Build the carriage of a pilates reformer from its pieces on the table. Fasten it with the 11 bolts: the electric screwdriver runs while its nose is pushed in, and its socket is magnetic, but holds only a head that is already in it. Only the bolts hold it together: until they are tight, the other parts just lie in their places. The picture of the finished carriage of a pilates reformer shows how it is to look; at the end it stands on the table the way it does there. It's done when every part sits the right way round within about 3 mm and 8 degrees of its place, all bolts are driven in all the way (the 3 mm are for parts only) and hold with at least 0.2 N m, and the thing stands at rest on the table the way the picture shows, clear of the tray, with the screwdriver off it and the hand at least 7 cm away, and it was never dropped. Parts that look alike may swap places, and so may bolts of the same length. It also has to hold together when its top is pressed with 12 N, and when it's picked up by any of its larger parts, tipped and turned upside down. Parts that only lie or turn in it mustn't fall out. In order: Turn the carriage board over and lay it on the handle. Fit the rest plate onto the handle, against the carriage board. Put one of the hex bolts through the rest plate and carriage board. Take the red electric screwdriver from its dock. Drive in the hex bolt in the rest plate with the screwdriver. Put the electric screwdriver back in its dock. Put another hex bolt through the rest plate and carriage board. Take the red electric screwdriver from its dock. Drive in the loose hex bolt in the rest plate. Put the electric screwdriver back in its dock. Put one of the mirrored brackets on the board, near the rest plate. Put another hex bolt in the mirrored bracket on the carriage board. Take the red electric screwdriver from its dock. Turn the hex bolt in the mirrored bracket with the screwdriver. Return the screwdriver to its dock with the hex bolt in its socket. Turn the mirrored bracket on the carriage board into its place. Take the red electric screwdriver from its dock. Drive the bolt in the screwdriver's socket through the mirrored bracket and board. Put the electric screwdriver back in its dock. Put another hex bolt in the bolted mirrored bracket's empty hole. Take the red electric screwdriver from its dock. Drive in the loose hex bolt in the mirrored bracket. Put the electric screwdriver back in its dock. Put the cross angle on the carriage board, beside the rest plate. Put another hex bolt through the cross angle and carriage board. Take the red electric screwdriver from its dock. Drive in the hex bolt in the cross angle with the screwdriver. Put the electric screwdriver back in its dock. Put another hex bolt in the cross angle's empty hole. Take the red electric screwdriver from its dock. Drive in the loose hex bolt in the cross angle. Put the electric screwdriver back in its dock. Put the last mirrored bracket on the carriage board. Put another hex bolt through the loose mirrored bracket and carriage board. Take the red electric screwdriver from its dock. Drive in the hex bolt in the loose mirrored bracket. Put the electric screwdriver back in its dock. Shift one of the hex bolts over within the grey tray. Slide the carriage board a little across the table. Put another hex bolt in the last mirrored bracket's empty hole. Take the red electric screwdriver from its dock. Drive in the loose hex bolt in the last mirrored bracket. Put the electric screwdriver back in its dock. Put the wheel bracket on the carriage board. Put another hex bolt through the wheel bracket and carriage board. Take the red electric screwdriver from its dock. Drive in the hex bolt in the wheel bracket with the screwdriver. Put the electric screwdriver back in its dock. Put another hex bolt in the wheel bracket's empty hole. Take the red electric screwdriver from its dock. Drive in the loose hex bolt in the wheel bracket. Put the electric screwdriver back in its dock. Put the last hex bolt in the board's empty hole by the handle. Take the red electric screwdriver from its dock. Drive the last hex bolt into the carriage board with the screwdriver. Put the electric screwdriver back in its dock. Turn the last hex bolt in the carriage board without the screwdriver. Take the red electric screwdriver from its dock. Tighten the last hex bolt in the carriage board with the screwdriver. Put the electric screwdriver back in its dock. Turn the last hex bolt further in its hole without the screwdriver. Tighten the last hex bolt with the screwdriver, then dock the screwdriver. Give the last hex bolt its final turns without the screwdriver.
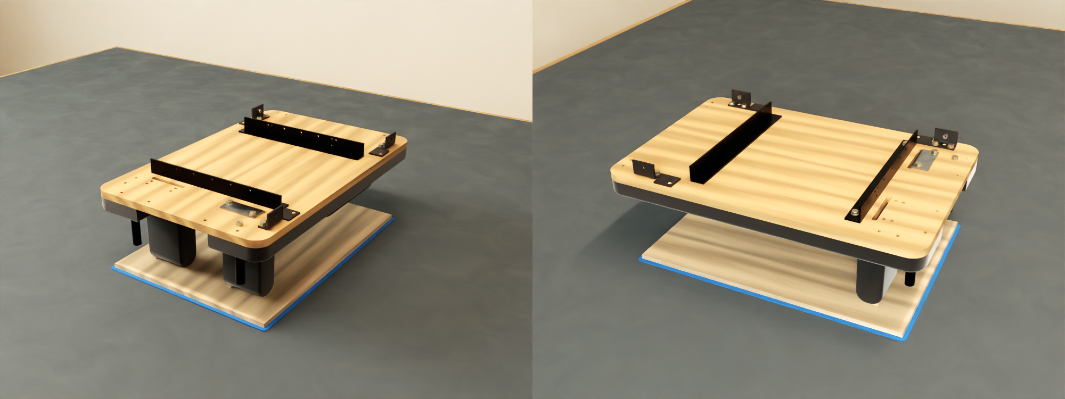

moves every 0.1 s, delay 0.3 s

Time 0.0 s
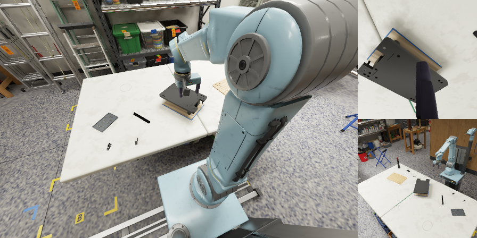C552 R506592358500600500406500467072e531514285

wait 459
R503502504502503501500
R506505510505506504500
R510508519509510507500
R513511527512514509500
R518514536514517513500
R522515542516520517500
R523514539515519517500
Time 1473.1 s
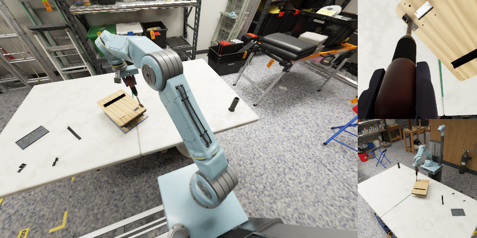C552 R433598388505600502406505466034e490544331

hold
hold
hold
hold
hold
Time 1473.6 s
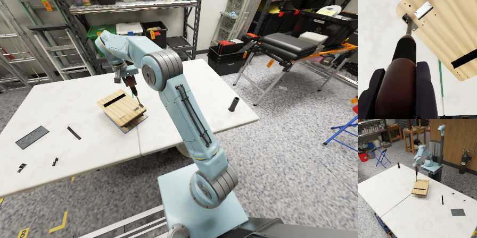C552 R433598388505600502406505466034e490544331

R500501500499500501500
hold
hold
hold
hold
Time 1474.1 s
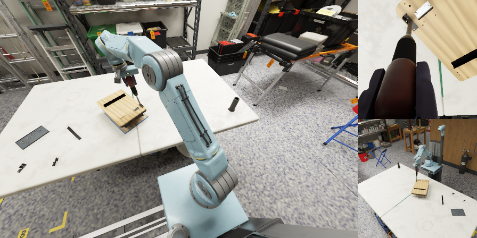C552 R433598388505600502406505466034e490544331

hold
hold
hold
hold
hold
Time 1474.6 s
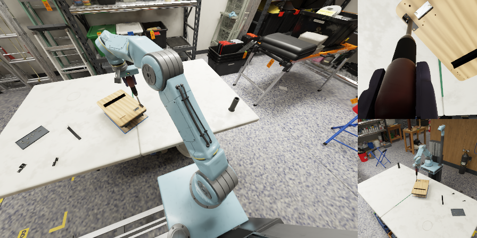C552 R433598388505600502406505466034e490544331

hold
hold
hold
hold
hold
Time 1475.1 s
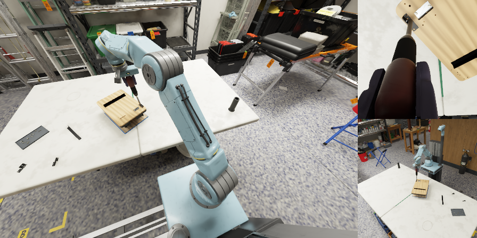C552 R433598388505600502406505466034e490544331

hold
hold
hold
hold
hold
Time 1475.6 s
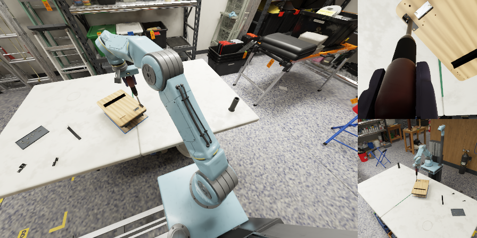C552 R433598388505600502406505466034e490544331

R500501499
R500501498500500501500
R501501497
R500501498500500501500
R500501498500500501500
